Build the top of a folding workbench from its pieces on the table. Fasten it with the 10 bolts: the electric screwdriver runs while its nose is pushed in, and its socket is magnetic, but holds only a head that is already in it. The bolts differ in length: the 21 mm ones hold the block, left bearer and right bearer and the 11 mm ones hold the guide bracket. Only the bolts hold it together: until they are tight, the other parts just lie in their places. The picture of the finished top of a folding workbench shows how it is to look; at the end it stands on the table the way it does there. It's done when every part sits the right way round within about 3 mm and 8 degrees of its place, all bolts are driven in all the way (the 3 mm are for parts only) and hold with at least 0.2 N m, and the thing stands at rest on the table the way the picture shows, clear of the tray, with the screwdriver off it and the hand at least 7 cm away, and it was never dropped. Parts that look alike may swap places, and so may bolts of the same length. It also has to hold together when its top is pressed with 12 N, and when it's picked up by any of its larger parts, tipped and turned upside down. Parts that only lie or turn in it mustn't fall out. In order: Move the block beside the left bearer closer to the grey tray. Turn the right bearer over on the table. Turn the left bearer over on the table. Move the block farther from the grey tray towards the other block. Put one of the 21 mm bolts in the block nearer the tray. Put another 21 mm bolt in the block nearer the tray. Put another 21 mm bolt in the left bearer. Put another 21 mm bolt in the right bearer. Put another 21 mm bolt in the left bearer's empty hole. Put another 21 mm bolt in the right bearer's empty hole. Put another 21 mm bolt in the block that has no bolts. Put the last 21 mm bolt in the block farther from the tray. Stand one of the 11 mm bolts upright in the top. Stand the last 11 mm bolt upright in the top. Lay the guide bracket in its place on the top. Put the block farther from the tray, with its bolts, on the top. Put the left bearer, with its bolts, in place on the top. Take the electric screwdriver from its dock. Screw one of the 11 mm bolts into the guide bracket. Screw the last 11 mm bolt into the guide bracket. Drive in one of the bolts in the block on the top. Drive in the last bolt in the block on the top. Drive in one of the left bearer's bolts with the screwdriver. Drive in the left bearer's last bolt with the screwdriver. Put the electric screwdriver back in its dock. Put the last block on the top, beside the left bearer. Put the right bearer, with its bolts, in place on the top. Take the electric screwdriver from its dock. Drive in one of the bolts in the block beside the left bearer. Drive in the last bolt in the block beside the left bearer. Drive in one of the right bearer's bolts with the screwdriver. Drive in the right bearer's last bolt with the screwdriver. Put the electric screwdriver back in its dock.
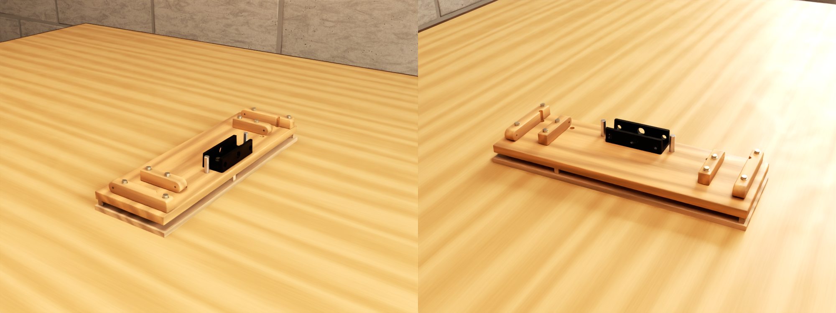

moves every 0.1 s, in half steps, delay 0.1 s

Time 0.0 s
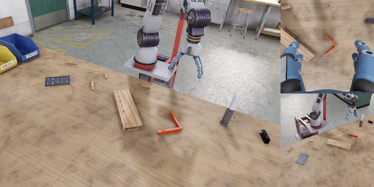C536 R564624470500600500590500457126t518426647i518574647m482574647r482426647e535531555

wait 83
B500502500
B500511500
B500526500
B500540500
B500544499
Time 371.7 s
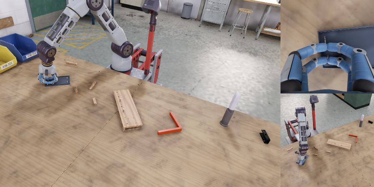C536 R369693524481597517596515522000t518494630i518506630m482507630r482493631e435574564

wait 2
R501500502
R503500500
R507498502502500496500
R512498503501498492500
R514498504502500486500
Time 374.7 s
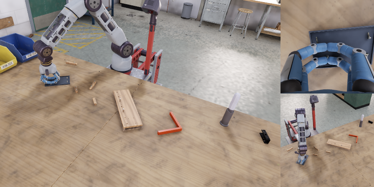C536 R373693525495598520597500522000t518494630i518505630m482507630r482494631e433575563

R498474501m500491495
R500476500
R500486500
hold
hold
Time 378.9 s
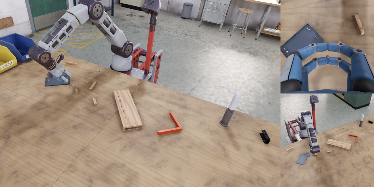C536 R403676510527582550588500453000t518494630i518506630m482506630r482495630e437582548

R568484457524558479500
R569484455523558477500
R566492455520558474500
R562498459518558471500
R559504461514558469500
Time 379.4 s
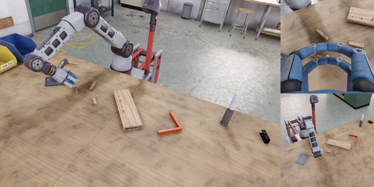C536 R422672498565563542554501416000t518494630i518506630m482506630r482495630e432591541

R560504460511558469500
R560508460508558468500
R560510463505558468500
R558510464501558469500
R557508462498558468500
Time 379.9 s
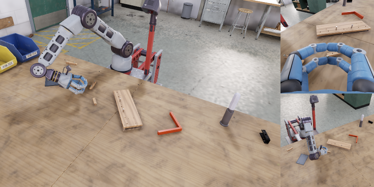C536 R439672486592538506506500400000t518494630i518506630m482506630r482495630e429593542

R555510464496556470500
R551514467493554472500
R540520476493544478500i500495497
R527524486493532485500
R515524493497520492500
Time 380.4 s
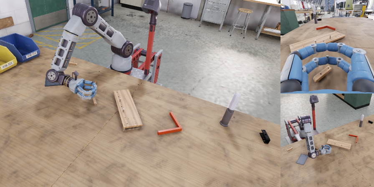C536 R452675477592515464464500407000t518494630i518506630m482506630r482495630e430590544

R506518498
R500512500500504500500
hold
hold
hold
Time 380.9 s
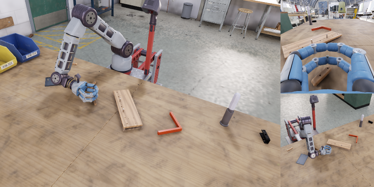C536 R453678476590512458457500410000t518494630i518506630m482506630r482495630e429591543

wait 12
R500502500
R500506500
R500510500
R498516501
R498520501
R498516501
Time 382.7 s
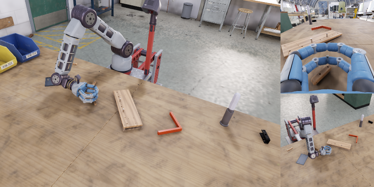C536 R453680476590512458457500410000t518494630i518506630m482506630r482495630e428593542

R500508500
hold
hold
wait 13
R499500498
hold
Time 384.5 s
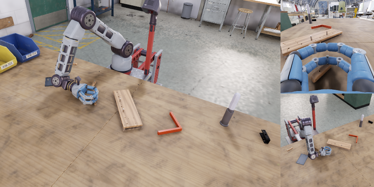C536 R452683477590512458457500410000t518494630i518506630m482506630r482495630e427594541

R500500500
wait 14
R500500500498500501500
hold
R500498500497500500500
hold
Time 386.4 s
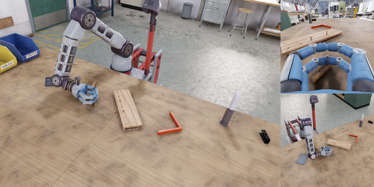C536 R452683476590513457457499410000t518494630i518506630m482506630r482495630e427594541

hold
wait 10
R500502500
R500504500
R500506500
R500506500
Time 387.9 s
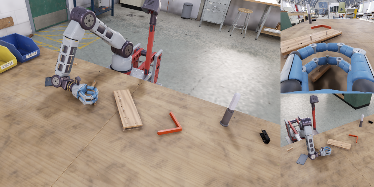C536 R452683476590512457457499410000t518494630i518506630m482506630r482495630e427594541

hold
hold
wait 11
R500502500
R500504500
R500504500
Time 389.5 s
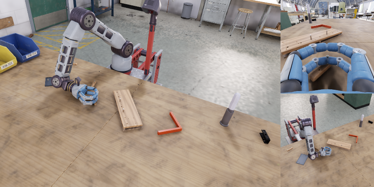C536 R452684476590512457457499410000t518494630i518506630m482506630r482495630e427595541

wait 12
Ri500496498
Rt500499499i500500499m500500499r500500499
Rt500494500i500506500m500506500r500494500
Rt500492501i500508501m500508501r500491501
Rt500494501i500507501m500508501r500491501
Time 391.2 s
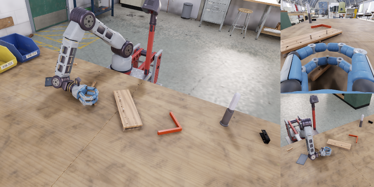C536 R452684476590512457457499410002t518491630i518508630m482508630r482492630e427595541

hold
Ri500502500r500498500
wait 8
R500498500
R500496500
R500486500
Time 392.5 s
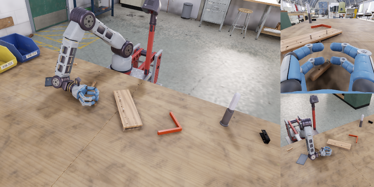C536 R452684476590512457457499410013t518486631i518514631m482515631r482485631e427595541

R500478500
R500474500
R500478500
R501486502
R501494502
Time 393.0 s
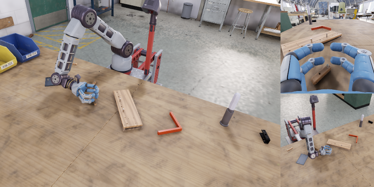C536 R452679476590512457457499410013t518486631i518514631m482515631r482485631e429591543

R500498500
hold
hold
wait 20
R500496500t500501500i500499500m500499500r500501500
R498490501t500504498i500496498m500496498r500504498
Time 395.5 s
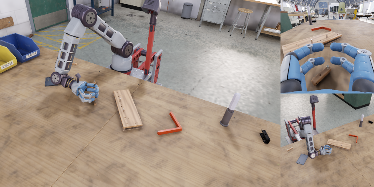C536 R453678476590512457457499410013t518486631i518514631m482515631r482485631e429591543

R492482503502502503500t500505497i500493496m500493496r500507496
R482476509505506509500t500506497i500492496m500492496r500508496
R466474519508510514500t500498501i500501501m500501501r500499501
R450478530511516520500i500504503m500504503r500496503
R436482538515520526500t500496502
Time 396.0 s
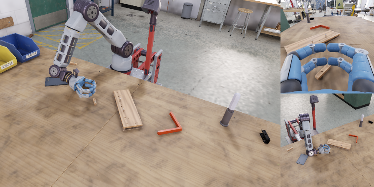C536 R447673479586520453452500412003t518490629i518509629m482509628r482491628e430585549

R426488546519524531500
R422492546522524531500
R422494546524524530500
R424494545524524530500
R421494545525524529500
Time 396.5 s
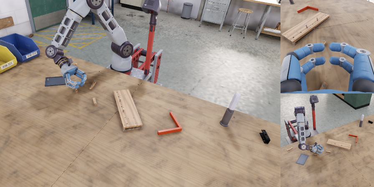C536 R427672491566550444435500424009t518487630i518512631m482513630r482487630e435573567

R418498542527524527500
R418504542527526527500
R420512543525526529500
R421518542525526529500
R421524542527524527500
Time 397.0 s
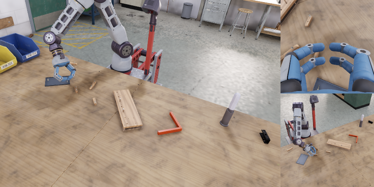C536 R405673503537576446419498441009t518487630i518512631m482513630r482487630e441566578

R421526545528526526500
R419528546528526526500
R422526546528528526500
R422526546530528525500
R424526545530528522500
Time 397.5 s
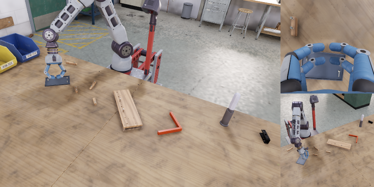C536 R383681516507592462409491461009t518487630i518512631m482513630r482487630e442565581

R431528539528524519500
R445526531522520515500
R462524520517514512500
R480518511511508507500
R492512503
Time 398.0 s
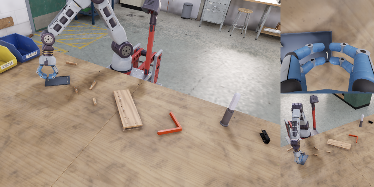C536 R368687525489598482404485475009t518487630i518512631m482513630r482487630e438567578

hold
hold
hold
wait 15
R500502500
R500504500
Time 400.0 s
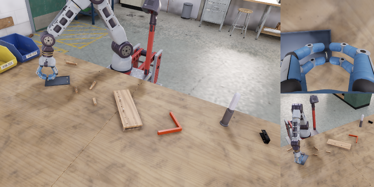C536 R368688525488598483404484475009t518487630i518512631m482513630r482487630e437568577

R500506497
R500510497502498499500
R503516498
R502516499500498500500
R502512499
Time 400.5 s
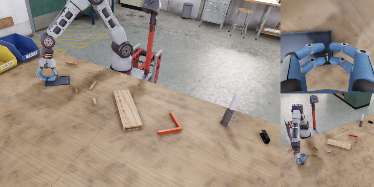C536 R368691525489598483405485474009t518487630i518512631m482513630r482487630e435569576

hold
hold
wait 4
R499502498
R499508498
R500514500e500512500
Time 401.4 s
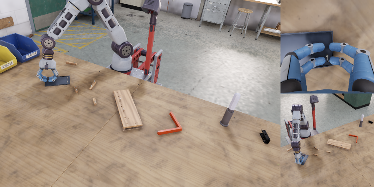C536 R368692525489598483405485474009t518487630i518512631m482513630r482487630e435569575

hold
hold
R500502500
hold
Rr500499501
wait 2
Rt500503500i500497500m500498500r500501501
Rt500505500i500495500m500495500r500504501
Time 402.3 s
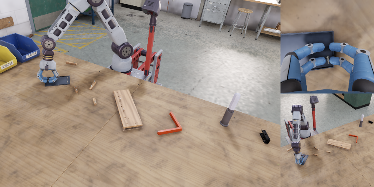C536 R368693525489598483405485474009t518487630i518512631m482513630r482488630e435571575

Rt500505500i500495500
Rt500504500i500495500m500495500r500504501
Rt500504500i500496500m500495500r500504501
Rt500499500i500499499m500499500r500501500
Rt500502498i500495497m500496498r500503498
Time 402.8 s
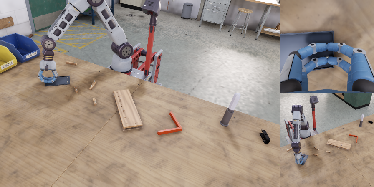C536 R368694525489598483405485474000t518493631i518507631m482507631r482493630e435571575

Rt500504497i500492495m500493496r500506496
Rt500505497i500491495m500492495r500508496
hold
Rr500508496
hold
